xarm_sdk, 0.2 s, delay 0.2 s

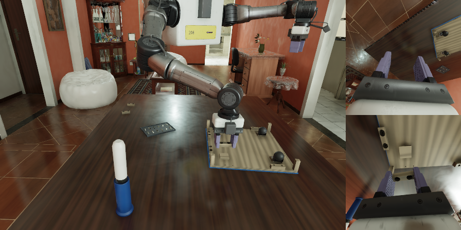R 598 -268 90, 0 0 -100, 51 86 0, 46. L 453 299 368, 0 0 -100, 26 -97 0, 55. Base. Camera 1054 -760 466, -79 48 -39, 52 86 1
right.set_servo_cartesian([597.6, -267.7, 89.8, 180.0, -0.2, 149.3])
right.set_gripper_position(413)
left.set_servo_cartesian([453.1, 298.9, 367.9, 179.8, 0.1, 14.9])
left.set_gripper_position(500)
base.move(0.0, 0.0, 0.0)

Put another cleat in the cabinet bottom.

right.set_servo_cartesian([625.1, -264.7, 53.5, 180.2, 0.4, 143.5])
right.set_gripper_position(323)
left.set_servo_cartesian([453.2, 299.0, 367.5, 179.8, 0.2, 14.9])
base.move(0.1, 0.0, 0.0)
